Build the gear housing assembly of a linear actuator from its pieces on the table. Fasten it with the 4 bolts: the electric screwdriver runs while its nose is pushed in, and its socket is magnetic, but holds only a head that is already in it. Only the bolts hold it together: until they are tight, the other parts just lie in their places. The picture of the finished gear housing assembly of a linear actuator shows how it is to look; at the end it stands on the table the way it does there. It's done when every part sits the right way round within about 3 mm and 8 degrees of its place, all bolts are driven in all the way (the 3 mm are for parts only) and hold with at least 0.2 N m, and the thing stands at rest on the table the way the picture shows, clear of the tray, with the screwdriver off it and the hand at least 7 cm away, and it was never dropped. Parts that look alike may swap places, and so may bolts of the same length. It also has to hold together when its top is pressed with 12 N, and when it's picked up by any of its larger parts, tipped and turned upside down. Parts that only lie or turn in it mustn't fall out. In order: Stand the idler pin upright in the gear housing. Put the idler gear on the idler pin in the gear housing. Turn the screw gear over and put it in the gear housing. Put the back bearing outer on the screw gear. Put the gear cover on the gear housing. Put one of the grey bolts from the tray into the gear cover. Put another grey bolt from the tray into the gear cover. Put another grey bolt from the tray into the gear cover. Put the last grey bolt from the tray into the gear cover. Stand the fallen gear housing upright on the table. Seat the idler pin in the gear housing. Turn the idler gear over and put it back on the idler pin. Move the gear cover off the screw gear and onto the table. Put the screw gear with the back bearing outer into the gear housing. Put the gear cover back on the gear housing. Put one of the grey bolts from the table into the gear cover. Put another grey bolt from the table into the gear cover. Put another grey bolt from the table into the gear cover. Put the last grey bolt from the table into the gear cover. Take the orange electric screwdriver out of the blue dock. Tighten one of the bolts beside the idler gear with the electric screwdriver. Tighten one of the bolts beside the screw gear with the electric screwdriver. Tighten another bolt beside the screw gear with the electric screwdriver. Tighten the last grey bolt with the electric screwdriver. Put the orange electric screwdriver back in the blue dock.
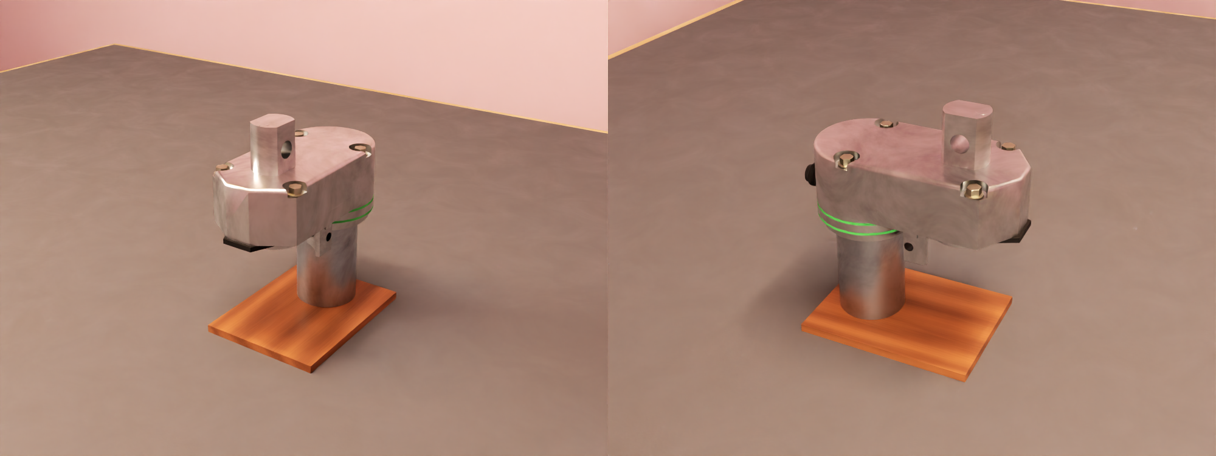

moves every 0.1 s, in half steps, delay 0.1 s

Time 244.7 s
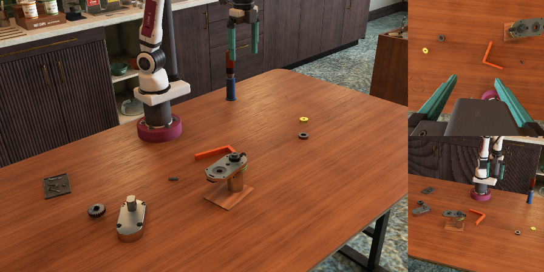C529 R527599551500600500421500439080

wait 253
R500498500
R500492500
R500486500500502500500
R495494496500506500500
R490508488498514501460
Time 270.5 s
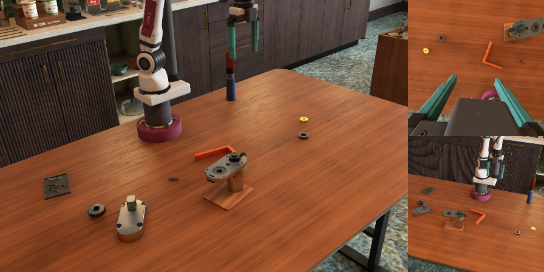C529 R527598551500600500420500439080

R482526478497526502460
R473540472496536505460
R468548464494544506460
R463554457493550507467
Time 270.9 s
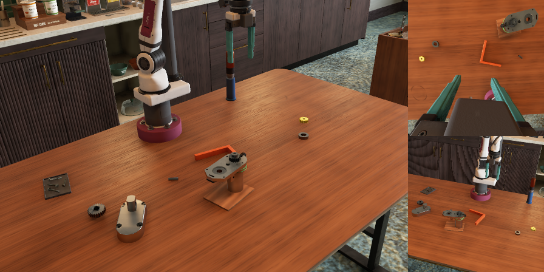C529 R523602547498600499411498454056

R460556454492552505500
R456558457492554505500
R455560458492554505500
R454560460492554505500
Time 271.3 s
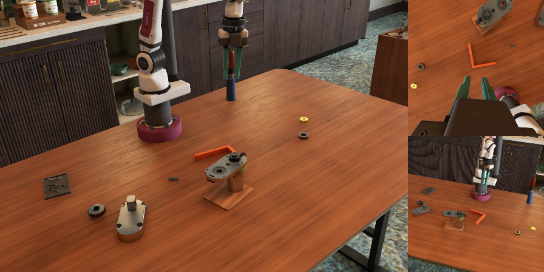C529 R516612539493600496401493484023

R455560462492554505500
R455560462490552506500
R452562461490552506500
R452562461489554505500
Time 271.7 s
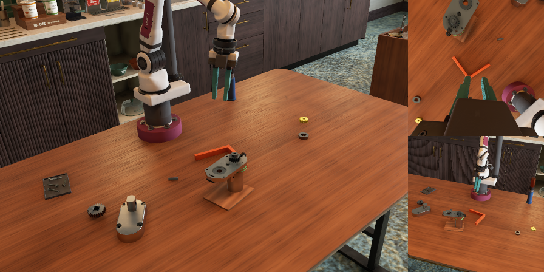C529 R505627530487599495405489529023

R453562463489554505500
R452562464490552506500
R450560465490552506500
R450558465488552507500
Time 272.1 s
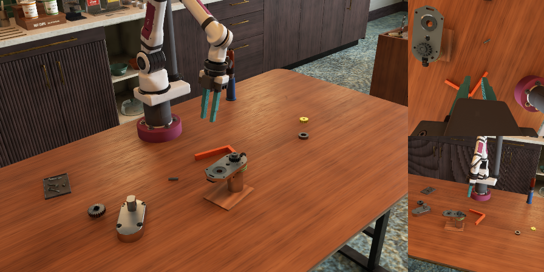C529 R495640522480598495423488563023

R448558466488552507500
R447560467487554506500
R448562469487554506500
R449560471486552508500
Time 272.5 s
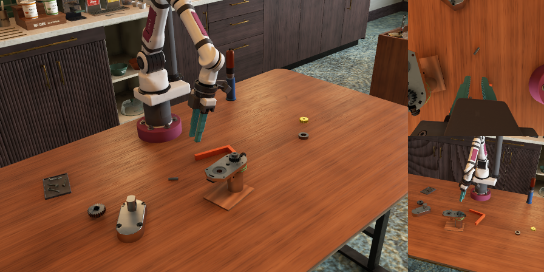C529 R484653516474596497454490588023

R451556471488548507500
R455552474488542507500
R464542480490534506500
R474534485492526505500
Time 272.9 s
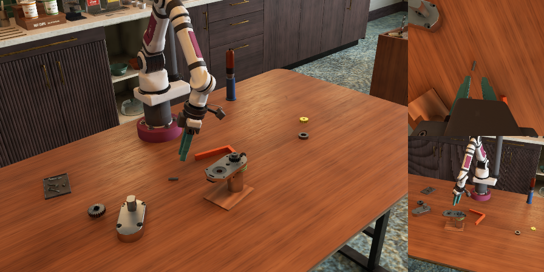C529 R474663511469595500484495599023

R483532492495516503500
R489534497
R493530500
R496522500
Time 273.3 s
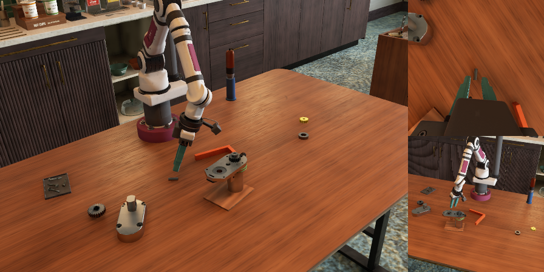C529 R469671508465594501501499600023

R498512501
hold
hold
hold
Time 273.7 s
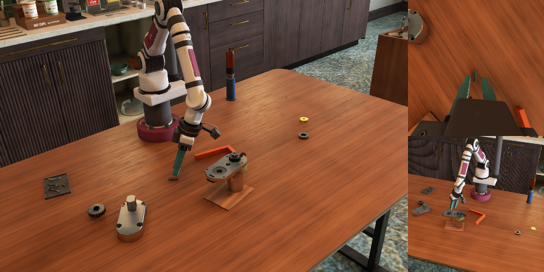C529 R469675509465594501500499600023

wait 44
R500502500
R501510497500502500500
R502518496500504500500
R501522497
R497522499
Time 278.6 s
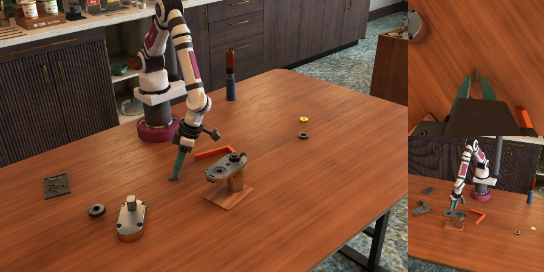C529 R469677508465594501501499600023

R497518499
R498514501
R500508500
R500506500
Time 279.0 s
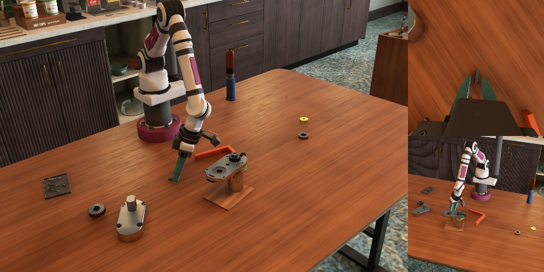C529 R468681508465594502502499600023

hold
hold
R500500500500500500477
hold
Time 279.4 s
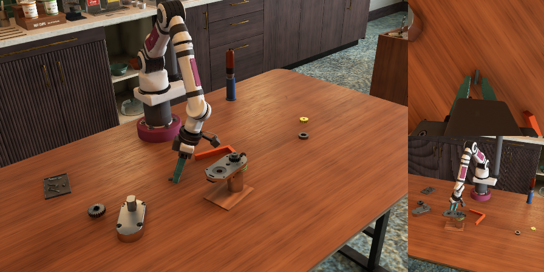C529 R468682508465594501502499600023

hold
hold
hold
hold
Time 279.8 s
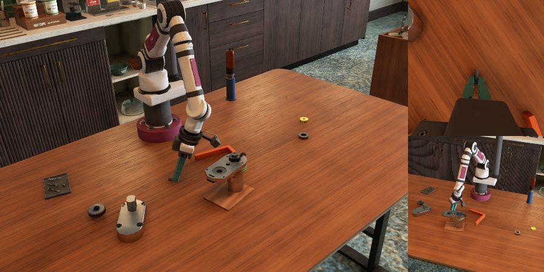C529 R468682508465594501502499600008

hold
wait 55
R498492501
R499482503
R503470501501500497500
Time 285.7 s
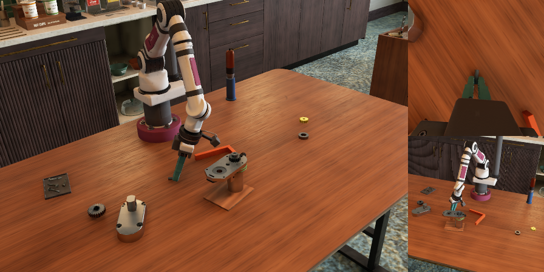C529 R468681508465594501502499600008

R506464499500500493500
R514462492499498484500
R521464484498498475500
R529462479499496465500
